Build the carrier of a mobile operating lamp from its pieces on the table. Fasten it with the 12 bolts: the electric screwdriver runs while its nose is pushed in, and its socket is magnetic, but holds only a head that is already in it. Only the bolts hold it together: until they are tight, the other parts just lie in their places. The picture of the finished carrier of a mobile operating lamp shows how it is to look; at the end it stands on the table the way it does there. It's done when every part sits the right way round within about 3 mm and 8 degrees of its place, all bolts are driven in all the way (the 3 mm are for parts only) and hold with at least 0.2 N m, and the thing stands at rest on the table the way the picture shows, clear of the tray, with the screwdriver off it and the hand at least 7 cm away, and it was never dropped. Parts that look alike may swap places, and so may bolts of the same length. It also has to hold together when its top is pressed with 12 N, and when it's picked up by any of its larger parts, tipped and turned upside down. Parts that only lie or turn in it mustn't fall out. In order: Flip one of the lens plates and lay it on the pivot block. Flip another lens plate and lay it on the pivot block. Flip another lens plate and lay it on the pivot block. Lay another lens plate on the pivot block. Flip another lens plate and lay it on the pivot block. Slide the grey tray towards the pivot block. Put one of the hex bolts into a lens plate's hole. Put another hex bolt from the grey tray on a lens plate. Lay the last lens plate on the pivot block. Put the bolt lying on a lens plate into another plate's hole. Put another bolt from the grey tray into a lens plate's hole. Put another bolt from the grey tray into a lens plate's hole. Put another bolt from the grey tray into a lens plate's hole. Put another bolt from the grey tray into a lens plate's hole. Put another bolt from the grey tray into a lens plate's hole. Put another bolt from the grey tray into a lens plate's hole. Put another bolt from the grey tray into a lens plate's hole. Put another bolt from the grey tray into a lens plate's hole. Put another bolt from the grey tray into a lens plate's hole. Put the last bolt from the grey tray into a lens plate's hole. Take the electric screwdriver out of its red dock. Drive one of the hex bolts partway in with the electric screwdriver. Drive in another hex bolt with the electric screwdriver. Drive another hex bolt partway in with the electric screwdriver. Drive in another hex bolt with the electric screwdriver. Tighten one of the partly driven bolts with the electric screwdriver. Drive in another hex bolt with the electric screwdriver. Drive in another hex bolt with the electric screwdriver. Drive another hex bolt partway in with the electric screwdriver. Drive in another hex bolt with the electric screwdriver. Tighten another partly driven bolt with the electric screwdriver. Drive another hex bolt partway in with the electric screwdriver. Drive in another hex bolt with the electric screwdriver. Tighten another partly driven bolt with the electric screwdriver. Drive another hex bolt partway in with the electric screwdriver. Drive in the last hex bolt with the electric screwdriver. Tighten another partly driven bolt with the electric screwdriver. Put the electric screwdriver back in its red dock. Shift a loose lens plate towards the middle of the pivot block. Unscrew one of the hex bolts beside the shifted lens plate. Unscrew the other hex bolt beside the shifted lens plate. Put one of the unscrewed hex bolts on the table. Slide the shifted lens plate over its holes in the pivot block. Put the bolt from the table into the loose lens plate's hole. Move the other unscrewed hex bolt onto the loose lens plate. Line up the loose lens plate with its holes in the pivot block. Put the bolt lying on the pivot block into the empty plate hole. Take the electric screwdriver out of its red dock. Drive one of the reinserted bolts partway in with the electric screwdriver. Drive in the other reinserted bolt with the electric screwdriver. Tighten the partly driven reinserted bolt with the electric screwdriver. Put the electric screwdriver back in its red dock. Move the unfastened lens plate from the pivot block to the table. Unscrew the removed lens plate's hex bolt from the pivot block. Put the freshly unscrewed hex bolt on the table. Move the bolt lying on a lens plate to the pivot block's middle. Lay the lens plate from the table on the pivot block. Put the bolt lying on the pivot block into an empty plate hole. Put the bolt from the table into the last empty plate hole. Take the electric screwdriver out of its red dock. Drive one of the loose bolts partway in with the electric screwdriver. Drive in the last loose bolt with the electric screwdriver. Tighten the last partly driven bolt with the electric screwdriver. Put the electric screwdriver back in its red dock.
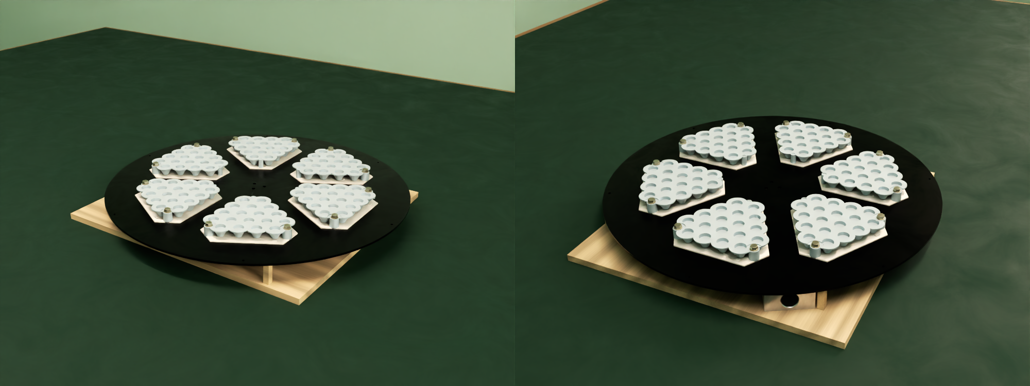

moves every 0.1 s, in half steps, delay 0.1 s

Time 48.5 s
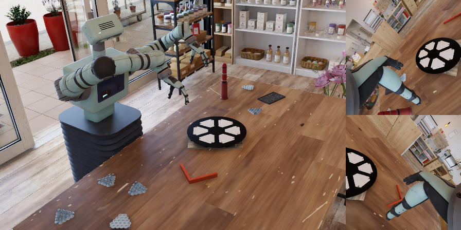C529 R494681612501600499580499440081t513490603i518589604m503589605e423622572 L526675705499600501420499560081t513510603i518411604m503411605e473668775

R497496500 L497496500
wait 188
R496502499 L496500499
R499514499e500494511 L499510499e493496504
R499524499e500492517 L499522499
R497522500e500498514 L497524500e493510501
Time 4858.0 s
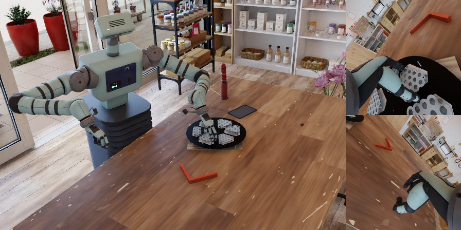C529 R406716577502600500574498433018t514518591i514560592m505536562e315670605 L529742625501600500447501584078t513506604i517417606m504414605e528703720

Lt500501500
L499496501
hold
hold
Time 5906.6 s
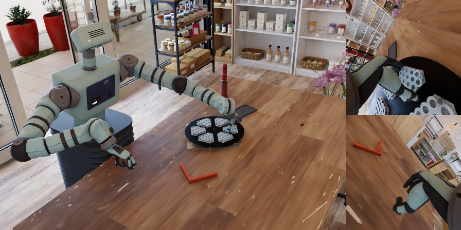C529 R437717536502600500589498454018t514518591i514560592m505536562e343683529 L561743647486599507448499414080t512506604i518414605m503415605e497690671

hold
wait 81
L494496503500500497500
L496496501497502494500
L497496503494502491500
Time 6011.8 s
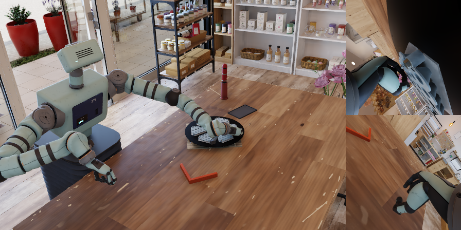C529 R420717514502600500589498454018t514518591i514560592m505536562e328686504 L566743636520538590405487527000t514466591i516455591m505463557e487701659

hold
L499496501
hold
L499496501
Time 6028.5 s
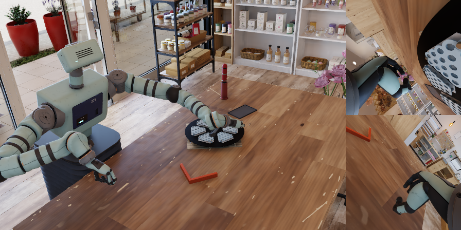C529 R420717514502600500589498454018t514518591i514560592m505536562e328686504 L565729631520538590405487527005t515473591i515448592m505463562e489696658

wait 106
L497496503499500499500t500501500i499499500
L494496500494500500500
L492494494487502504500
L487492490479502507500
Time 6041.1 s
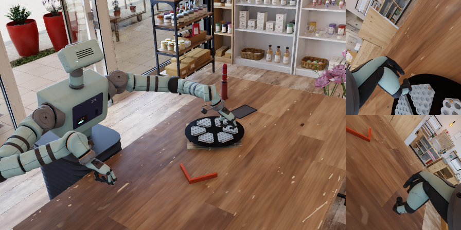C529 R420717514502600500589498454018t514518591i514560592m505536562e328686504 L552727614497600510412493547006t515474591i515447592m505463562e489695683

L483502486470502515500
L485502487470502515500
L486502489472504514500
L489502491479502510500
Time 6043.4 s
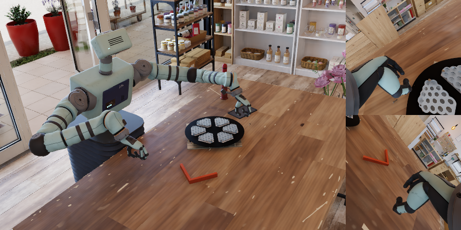C529 R452717557502600499589498454018t514518591i514560592m505536562e362686549 L580729651483597481414495551006t515474591i515447592m505463562e522699732

B500547500
B500538499
B500528499
B500517500
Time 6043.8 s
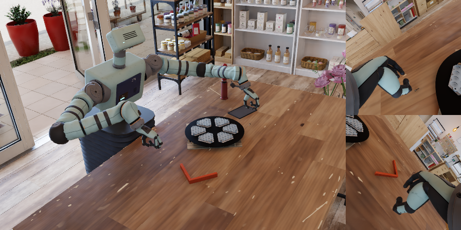C529 R464717572501600499589498454018t514518591i514560592m505536562e372686563 L592729666483597481414495551006t515474591i515447592m505463562e533699745

hold
hold
hold
hold
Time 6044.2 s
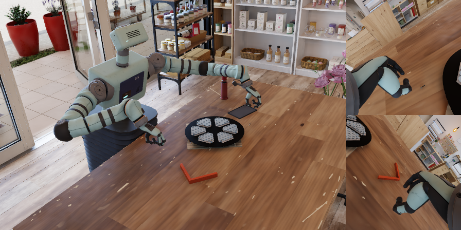C529 R465717574502600500589498454018t514518591i514560592m505536562e373686564 L593729668484597481414495551006t515474591i515447592m505463562e534699747

hold
hold
hold
hold
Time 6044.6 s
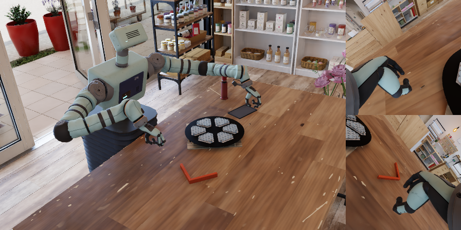C529 R465717574502600500589498454018t514518591i514560592m505536562e373686564 L594729668483597481414495551006t515474591i515447592m505463562e534699747

hold
hold
hold
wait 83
L499500501
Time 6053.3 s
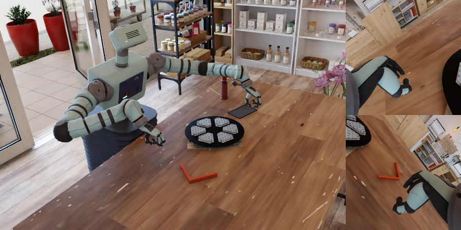C529 R465717574502600500589498454018t514518591i514560592m505536562e373686564 L594729668483597481414495551006t515474591i515447592m505463562e534699747

L499508501
L496520501
L494534503
L494542503
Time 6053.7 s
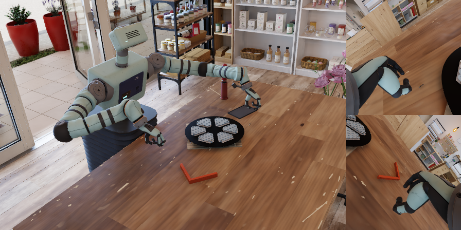C529 R465717574502600500589498454018t514518591i514560592m505536562e373686564 L593734668483597481414495551006t515474591i515447592m505463562e533702747

L493546501
L493544499
L494542500500498500500
L494536500
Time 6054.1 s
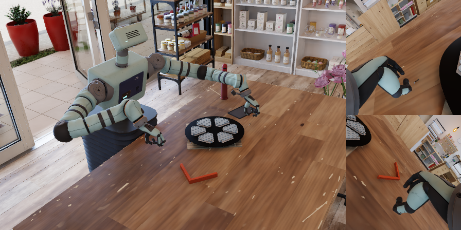C529 R465717574502600500589498454018t514518591i514560592m505536562e373686564 L592745668483597481414495551006t515474591i515447592m505463562e531707747

L496526501
L496512501
L496502501
hold
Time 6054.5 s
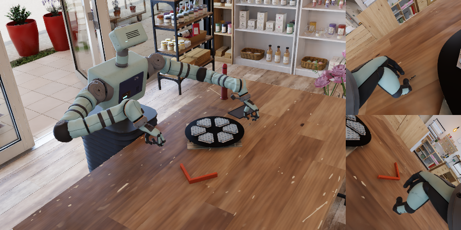C529 R465717574502600500589498454018t514518591i514560592m505536562e373686564 L592749668483597481414495551006t515474591i515447592m505463562e530709747

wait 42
L497498500
L497500497
L496502496
L494504494500498500500
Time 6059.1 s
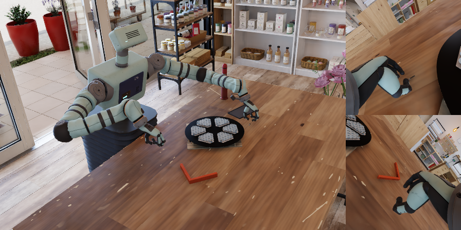C529 R465717574502600500589498454018t514518591i514560592m505536562e373686564 L591750667483597481414495551006t515474591i515447592m505463562e530709746

L494504494
L496502496
L496502496500498500500
L496502496
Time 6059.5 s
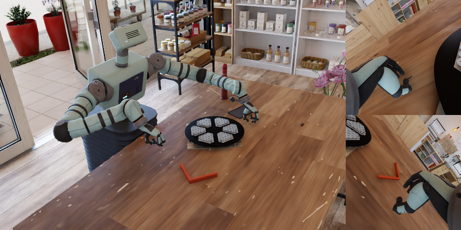C529 R465717574502600500589498454018t514518591i514560592m505536562e373686564 L591751666484597481413495550006t515474591i515447592m505463562e530710745

L496502496
L496504499
L497504500
L499506501
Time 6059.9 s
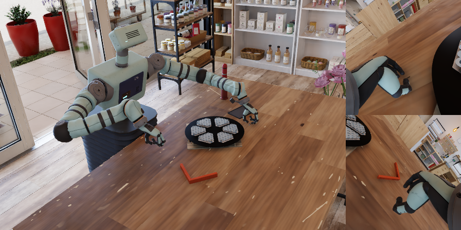C529 R465717574502600500589498454018t514518591i514560592m505536562e373686564 L590753665484597481413495549006t515474591i515447592m505463562e530711745

L499508501
L497506500
L499506501
L499506504
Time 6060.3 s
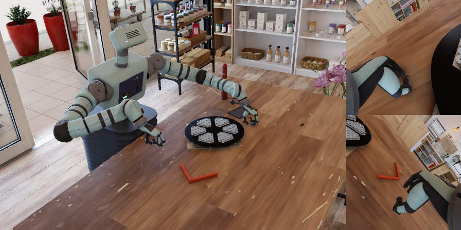C529 R465717574502600500589498454018t514518591i514560592m505536562e373686564 L590755665484597481413495549006t515474591i515447591m505463562e530712744

L499496501
L499496501
hold
hold
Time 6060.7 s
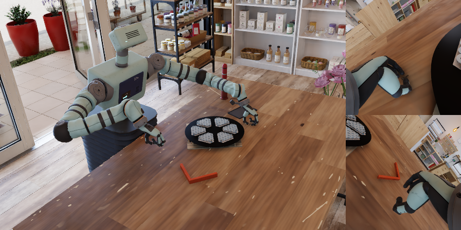C529 R465717574502600500589498454018t514518591i514560592m505536562e373686564 L590755665484597481413495549006t515474591i515447591m505463562e530712744

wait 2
Li500501500
L497498503
L497500503t500498500
L499502501t500499499
Lt500496499i500503499m500500499
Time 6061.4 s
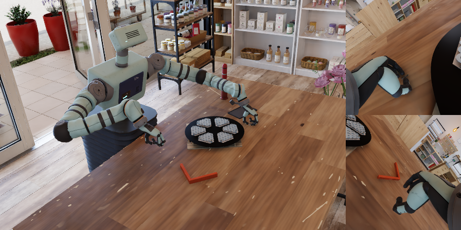C529 R465717574502600500589498454018t514518591i514560592m505536562e373686564 L590755665484597481413495549005t515473590i515448591m505463562e530712744

Lt500495498i501505498m500500497
Li501505498
Lt501496498i501504499m500500497
L497498503m500500497
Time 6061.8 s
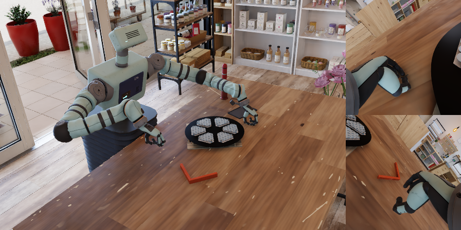C529 R465717574502600500589498454018t514518591i514560592m505536562e373686564 L590755665484597481413495549000t515468588i516452589m506463559e529712744

Lt500497499i500502500
Li500502500m500500497
Lt500498500i500502500
Lt500498500i500502500m500500498
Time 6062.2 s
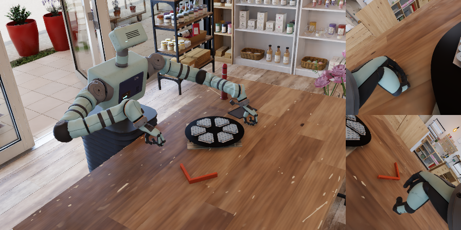C529 R465717574502600500589498454018t514518591i514560592m505536562e373686564 L590755665484597481413495549000t515466588i516454589m506463556e529712745

Lt500497500i500503500m500500498
hold
Lt500496499m500499498
Li501504499
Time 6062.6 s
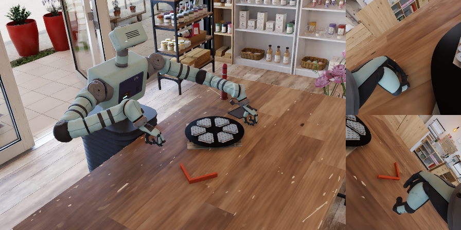C529 R465717574502600500589498454018t514518591i514560592m505536562e373686564 L590755665484597481413495549000t515466589i516455590m506463554e529712745

hold
hold
hold
hold
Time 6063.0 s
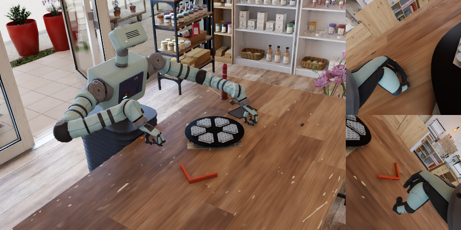C529 R465717574502600500589498454018t514518591i514560592m505536562e373686564 L590755666484597481413495549000t515466589i516455590m506462553e529712745

Lt501495498
hold
hold
Li500504498
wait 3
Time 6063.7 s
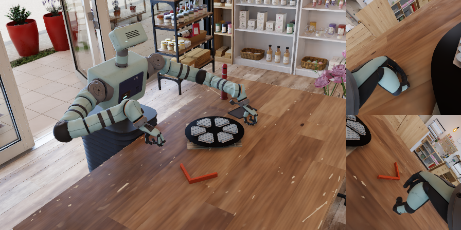C529 R465717574502600500589498454018t514518591i514560592m505536562e373686564 L590755665484597481413495549000t515466589i516455590m506462553e529712745

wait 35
L499498501t501496498i501503499
L499494501t500497498i500502499
L497490500t500498499i500501500
L499484499503502497500m500500501
L497482500506506494500m500500502
L496484499509508494500
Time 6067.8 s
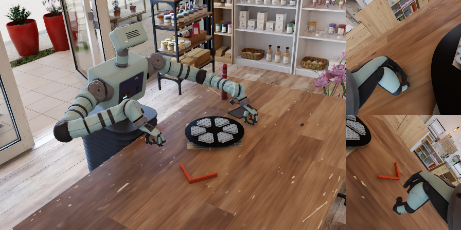C529 R465717574502600500589498454018t514518591i514560592m505536562e373686564 L590753665485597483414495550000t515466589i516454591m506462553e530711745

L494488497510510493500m500501502
L494490497511512492500
L496490499511512492500m500500502
L496490499511510492500
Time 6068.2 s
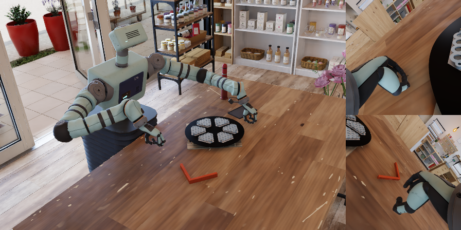C529 R465717574502600500589498454018t514518591i514560592m505536562e373686564 L590751665489599492418496557000t515466589i516454591m506463555e531709743

L496490499513510493500m500500501
L497490497513512493500
L497490497511512492500
L496490499511512492500m500500501
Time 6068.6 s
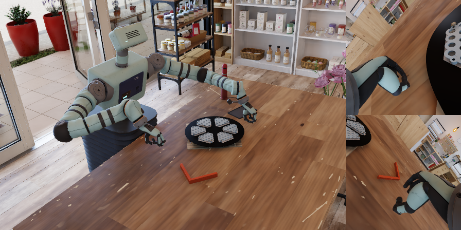C529 R465717574502600500589498454018t514518591i514560592m505536562e373686564 L590749664495600502423495563000t515466589i516454591m506463556e532707741

L494490500511510492500
L496490499511510492500t500499500
L497490497513512493500
L496490499513512493500
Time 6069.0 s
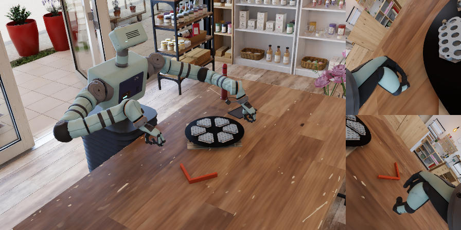C529 R465717574502600500589498454018t514518591i514560592m505536562e373686564 L589748663502599511428493569000t515466589i516455591m506463557e533706740

L494490497511510492500
L494490497510510490500
L496490499510512490500
L496490501511512489500
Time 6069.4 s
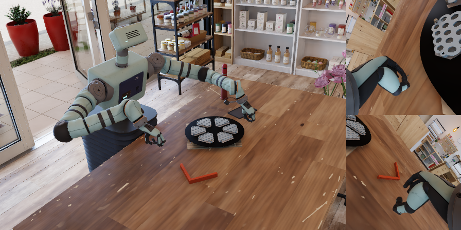C529 R465717574502600500589498454018t514518591i514560592m505536562e373686564 L588746663510598520434492574000t515466590i516455591m506463557e533705738

L494490500509512489500t501499499
L494490500509510489500
L493490501509510489500
L494492500509512489500
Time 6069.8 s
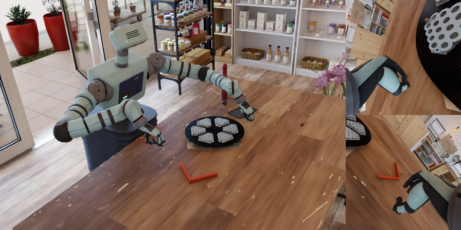C529 R465717574502600500589498454018t514518591i514560592m505536562e373686564 L588744662520595526440491579000t515466590i516455591m506463557e533704739

L497492500509512489500
L497490500509510489500
L496490499509510489500
L496492499509512489500
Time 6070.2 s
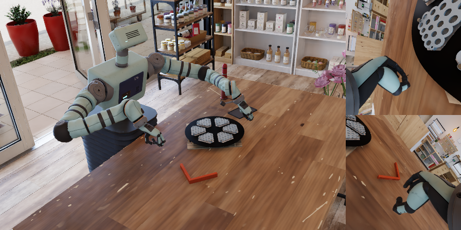C529 R465717574502600500589498454018t514518591i514560592m505536562e373686564 L587743662531590530446491584000t515466590i516455591m506463557e534704739

L496492499509512489500
L496492499509510489500
L496492499509510489500
L494492497509512489500
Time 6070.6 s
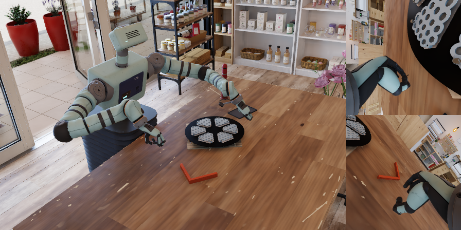C529 R465717574502600500589498454018t514518591i514560592m505536562e373686564 L587742661541585533452489587000t515466590i516455591m506463557e534703739

L493490499509512489500
L494490500509512489500
L496490501507512487500
L494490500504510487500
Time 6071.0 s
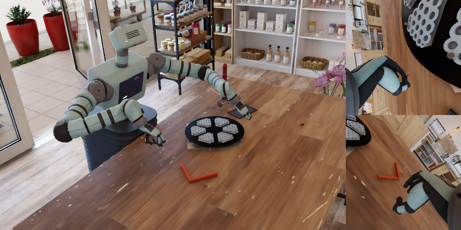C529 R465717574502600500589498454018t514518591i514560592m505536562e373686564 L586740660552579534460487591000t515466590i516455591m506463557e534703740

L496492501504510487500
L496492501506512486500
L496492501506512486500
L497492500504510487500
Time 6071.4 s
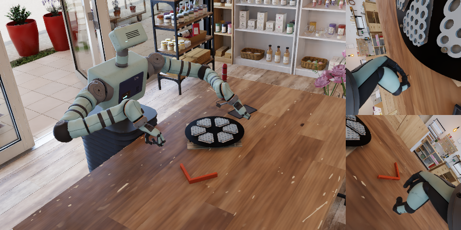C529 R465717574502600500589498454018t514518591i514560592m505536562e373686564 L585739660562571532466487593000t515466589i516455591m506463557e533703742

L496492501504510487500
L494492500506512486500
L494492500506512486500
L494492500504510487500
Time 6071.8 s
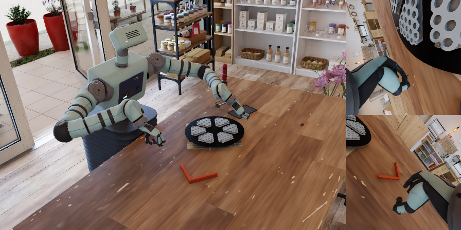C529 R465717574502600500589498454018t514518591i514560592m505536562e373686564 L585737660572563529473486595000t516466589i516455591m506463557e533703743

L496492501504510487500
L496490501506512486500t499499500
L493490501506512486500
L493492501504512487500
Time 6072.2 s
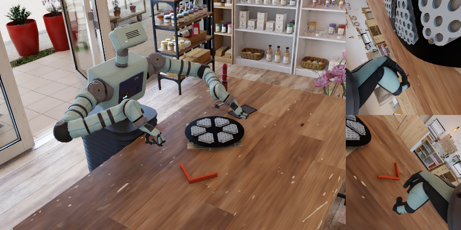C529 R465717574502600500589498454018t514518591i514560592m505536562e373686564 L584735659580554525480485597000t515466590i516455591m506463557e533703745

L490492498503512489500t500499500
L483492494501514493500
L475490491501516496500
L470490490501518499500i500502499
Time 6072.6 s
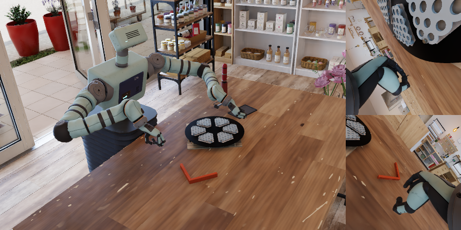C529 R465717574502600500589498454018t514518591i514560592m505536562e373686564 L581734658586548518489484598000t515466590i516455591m506463557e533702748

L466490488500518500500
L468490490500518500500
L468492490500518500500
L468492490499518501500
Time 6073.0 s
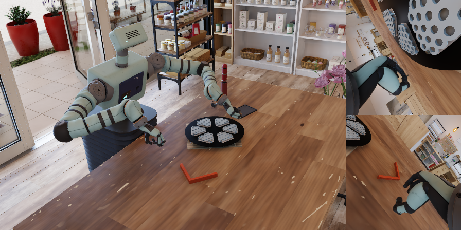C529 R465717574502600500589498454018t514518591i514560592m505536562e373686564 L574733655588547506503483599000t515466590i516455591m506463557e532700750

L469492491500518500500
L470494490500518500500
L475500491500514500500
L483514497500508500500
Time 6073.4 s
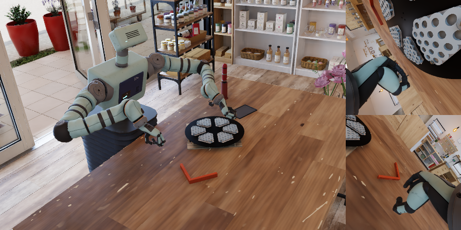C529 R465717574502600500589498454018t514518591i514560592m505536562e373686564 L567732652588547494516483597000t515466590i516455591m506463557e532699752

L490526498499504501500
L496530499e497514494
L497528500
L499520501
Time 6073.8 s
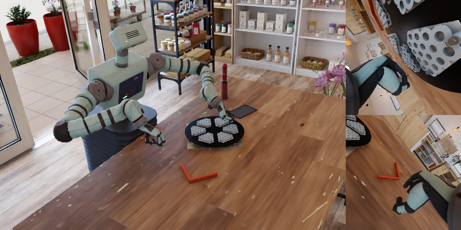C529 R465717574502600500589498454018t514518591i514560592m505536562e373686564 L565738651588548491519484597000t515466590i516455591m506463557e531702751

L499510504
hold
hold
hold
